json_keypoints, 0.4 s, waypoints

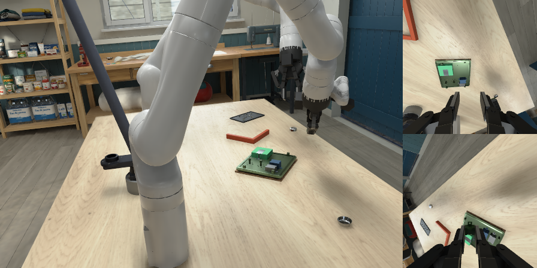R 513 -84 933, 18 50 -85, -39 -76 -53, 17. L 525 94 992, -13 -37 -92, 78 -61 14, 37. Camera 71 -945 1265, 12 93 -34, 99 -16 -7
{"right": {"points": [491.6, -143.5, 1034.6, 520.2, -70.0, 942.4, 506.0, -97.6, 923.2]}, "left": {"points": [540.6, 138.6, 1101.7, 547.1, 76.2, 995.5, 502.3, 111.2, 987.6]}}

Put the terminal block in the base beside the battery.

{"right": {"points": [475.3, 31.1, 977.3, 488.5, 54.1, 859.4, 470.5, 31.0, 856.5]}, "left": {"points": [493.6, 261.8, 1103.6, 505.8, 227.7, 985.7, 472.7, 274.5, 982.7]}}
